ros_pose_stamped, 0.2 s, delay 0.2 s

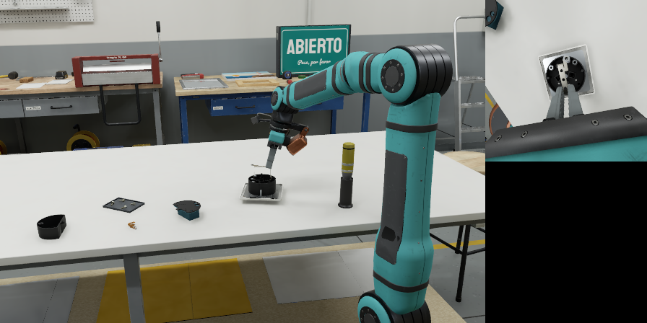R 593 198 118, 5 24 -97, 96 -28 -2, 9. Camera -814 509 607, 94 -15 -32, -16 -99 -2
pose: {position: {x: 0.5929, y: 0.1980, z: 0.1180}, orientation: {x: -0.796, y: -0.593, z: -0.094, w: 0.083}}
gripper: {position: 0.0094}

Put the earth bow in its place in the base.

pose: {position: {x: 0.5935, y: 0.1986, z: 0.1061}, orientation: {x: -0.796, y: -0.593, z: -0.094, w: 0.083}}
gripper: {position: 0.0005}
